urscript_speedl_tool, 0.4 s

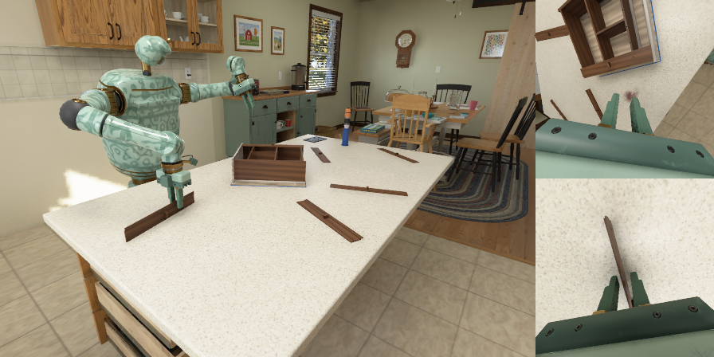R -315 445 943, 0 100 0, 90 0 -44, 21. L -85 185 1533, 34 93 -15, -77 37 53, 21. Base. Camera 1240, 0 35 94, 100 0 0

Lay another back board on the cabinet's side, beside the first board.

speedl(in_tool([0.000, -0.002, 0.002, 0.00, -0.01, 0.00]), a=5) # right
rq_move(220) # right
speedl(in_tool([0.000, 0.000, 0.000, 0.00, 0.00, 0.00]), a=5) # left
rq_move(207) # left
set_base([0.000, 0.000, 0.000])
